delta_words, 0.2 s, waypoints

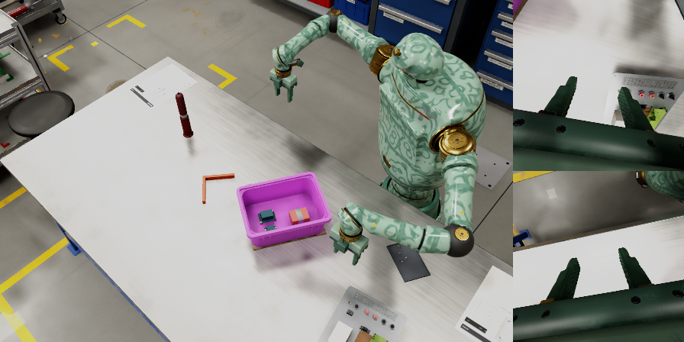R 38 1348 1548, 0 100 0, 73 0 -68, 56. L 209 1353 774, -1 100 -2, 75 -1 -66, 60. Base. Camera 1521, -4 76 64, 100 6 0

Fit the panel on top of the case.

R right 0 L left 4 down 1 near 48 tipnear 2 ccw 2 tipleft 2 open 10 B500500500
